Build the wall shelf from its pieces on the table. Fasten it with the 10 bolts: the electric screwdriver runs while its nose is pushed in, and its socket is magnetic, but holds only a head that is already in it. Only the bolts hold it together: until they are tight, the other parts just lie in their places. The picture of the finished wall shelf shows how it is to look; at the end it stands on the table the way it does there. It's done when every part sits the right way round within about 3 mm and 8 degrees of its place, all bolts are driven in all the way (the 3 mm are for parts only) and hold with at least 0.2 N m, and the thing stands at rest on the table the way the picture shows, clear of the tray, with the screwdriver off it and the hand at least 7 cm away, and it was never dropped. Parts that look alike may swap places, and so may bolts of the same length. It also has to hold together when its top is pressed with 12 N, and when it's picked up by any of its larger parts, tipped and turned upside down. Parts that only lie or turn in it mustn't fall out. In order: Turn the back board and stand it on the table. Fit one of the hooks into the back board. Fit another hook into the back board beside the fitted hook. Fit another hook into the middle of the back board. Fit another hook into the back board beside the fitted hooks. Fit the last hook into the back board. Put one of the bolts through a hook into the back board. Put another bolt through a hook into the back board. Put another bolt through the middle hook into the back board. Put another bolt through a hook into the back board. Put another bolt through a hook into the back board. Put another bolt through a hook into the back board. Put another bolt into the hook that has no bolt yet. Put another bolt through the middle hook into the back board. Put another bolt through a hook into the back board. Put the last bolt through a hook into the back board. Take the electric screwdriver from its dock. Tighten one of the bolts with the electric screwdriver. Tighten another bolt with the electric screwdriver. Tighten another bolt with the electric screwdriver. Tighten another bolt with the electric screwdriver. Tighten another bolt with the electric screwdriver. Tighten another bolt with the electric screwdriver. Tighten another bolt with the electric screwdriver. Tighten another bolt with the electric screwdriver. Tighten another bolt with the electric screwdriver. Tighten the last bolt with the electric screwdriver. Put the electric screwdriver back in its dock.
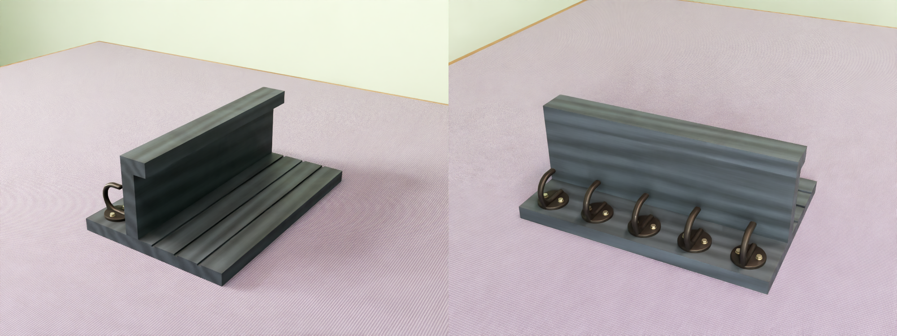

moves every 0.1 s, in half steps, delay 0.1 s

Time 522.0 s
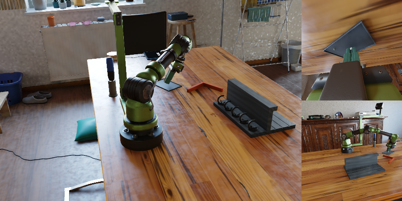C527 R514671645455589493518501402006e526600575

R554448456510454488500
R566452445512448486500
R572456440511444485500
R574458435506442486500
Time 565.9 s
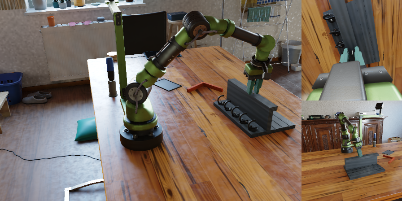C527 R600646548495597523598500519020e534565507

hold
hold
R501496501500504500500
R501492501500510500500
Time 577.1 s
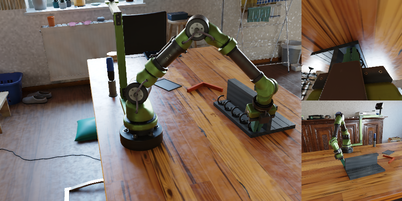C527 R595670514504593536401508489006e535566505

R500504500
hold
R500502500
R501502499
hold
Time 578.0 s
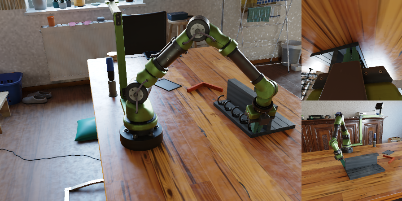C527 R595671513504593536401508489006e536566505

R500502500
hold
hold
hold
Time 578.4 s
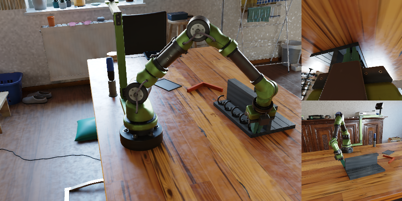C527 R595671513504593536401508489006e536567505

hold
hold
hold
hold
hold
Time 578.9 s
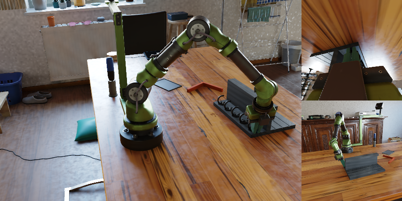C527 R595671513504593536401508489006e536567505

hold
hold
hold
hold
R500498500
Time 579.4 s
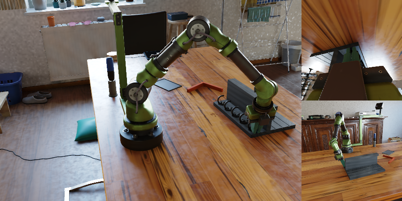C527 R595671513504593536401508489006e536567505

hold
hold
R500500500500500500514
R500500500500500500504
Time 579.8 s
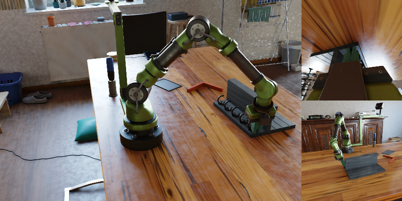C527 R595671513504593536401508489006e536566505

hold
hold
hold
hold
hold
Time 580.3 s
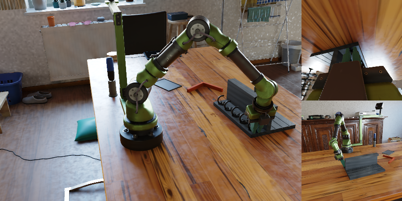C527 R595671513504593536401508489010e536566505

hold
hold
hold
hold
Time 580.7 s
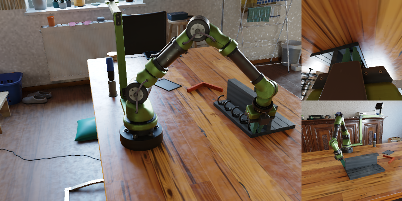C527 R595671513504593536401508489010e536566505

hold
hold
hold
hold
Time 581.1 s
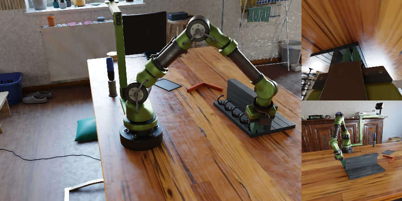C527 R595671513504593536401508489010e536566505

hold
hold
hold
hold
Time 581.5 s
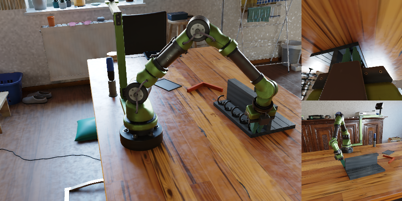C527 R595671513504593536401508489010e536566505

hold
hold
hold
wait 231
R500496500
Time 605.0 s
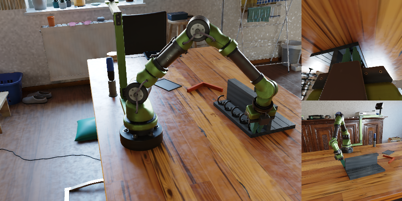C527 R595671513504593536401508489010e536566505

R499492496
R497482494500498500500
R496470493499496499500
R496460501497486497540
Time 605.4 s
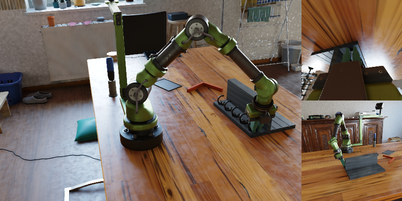C527 R595668513503593536401508488010e535566505

R491454517497472494540
R483452540496456490540
R469454561494442487540
R456458573492432485540
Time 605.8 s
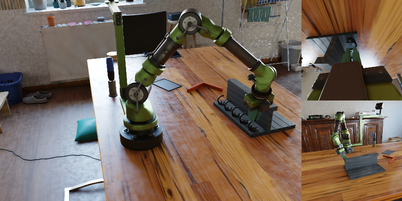C527 R592659518500594534408513464010e529561507

R443464577495428486540
R434470574496428487540
R430472572498428489527
R427472572499426490500
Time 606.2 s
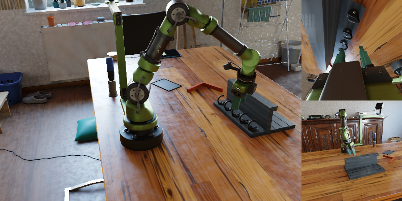C527 R579651534494596529440520422053e519554512

R426472573499426490500
R425472572500428492500
R425474572502428493500
R423476570505426493500
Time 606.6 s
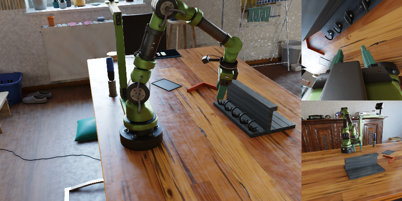C527 R563645549487596523491522403058e509550516

R421476567506426495500
R419478566506428495500
R421478567507428496500
R419478566509426498500
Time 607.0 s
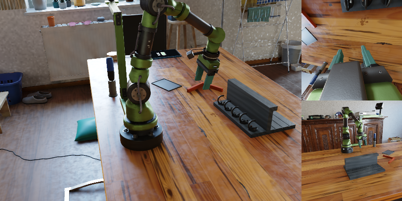C527 R546640564480596518544525414058e500547519

R418478564510428499500
R416480566511428501500
R416482568513428499500
R416482568514428501500
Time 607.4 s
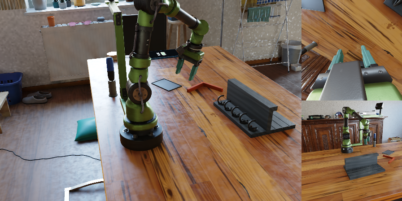C527 R529636578473596512582529451058e495546521

R416480566515428502500
R415480564517428504500
R414482563518430505500
R414482563518430505500
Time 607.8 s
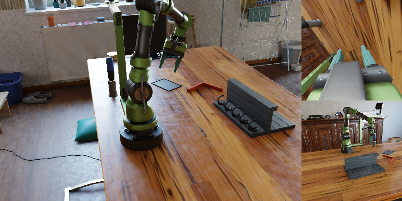C527 R511632592467594506594533503058e496547524

R415480561521430505500e537512526
R415482558522430507500
R414484554524432508500
R408486554522432509500
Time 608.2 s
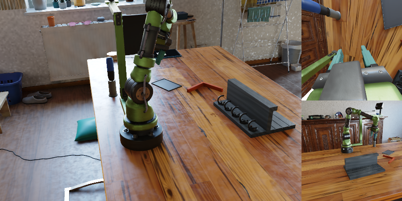C527 R493628604461592501577532554058e503549530

R408488554525432510500
R409492551526432511500
R406492548528432513500
R403494542528434513500
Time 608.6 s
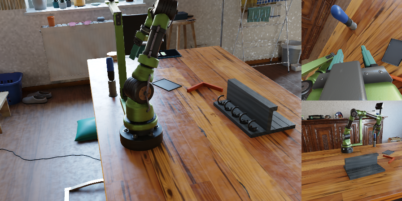C527 R473626616455589495537524590058e511555541

R399500532529438514500
R406508521528444513500
R420518511522456509500
R438528503515470508500
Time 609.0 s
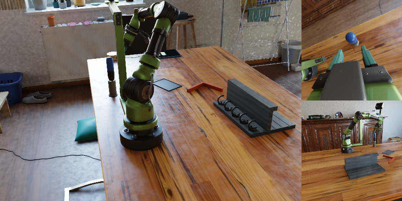C527 R453626622450586491492506600058e512563555

R455538498508486506500
R469538496504494502500
R480532496
R489522497
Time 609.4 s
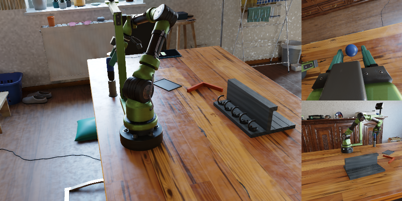C527 R444634621448585490481500598058e511567561

hold
R500502500
hold
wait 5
R497504500
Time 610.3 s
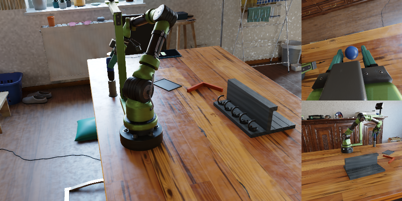C527 R443636621448585490482500598058e511568562

R493510501
R487520498
R485526498
R485524498
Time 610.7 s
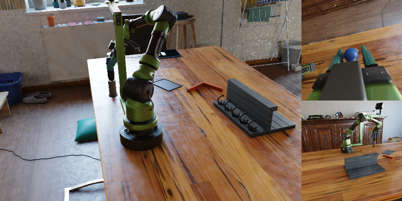C527 R441639621448585490482500598058e511568563

R487520498
R494512500
hold
R500500500
